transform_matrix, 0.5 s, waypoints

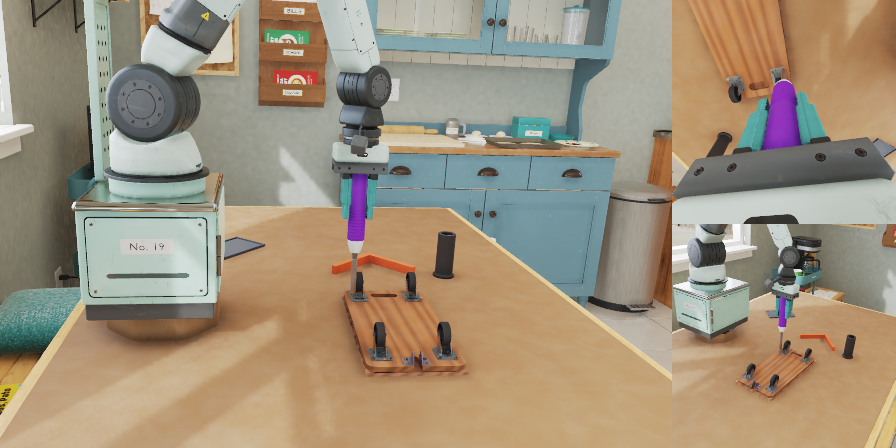R 341 30 189, -1 -1 -100, -100 3 1, 32. Camera 144 -1026 453, 14 95 -26, 99 -14 4
matrix: -0.032 -0.999 -0.006 0.341 -0.999 0.032 -0.014 0.030 0.015 0.005 -1.000 0.189; gripper: 0.032

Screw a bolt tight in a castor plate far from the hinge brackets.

matrix: -0.033 -0.999 -0.007 0.342 -0.999 0.033 -0.014 0.029 0.014 0.006 -1.000 0.184; gripper: 0.000
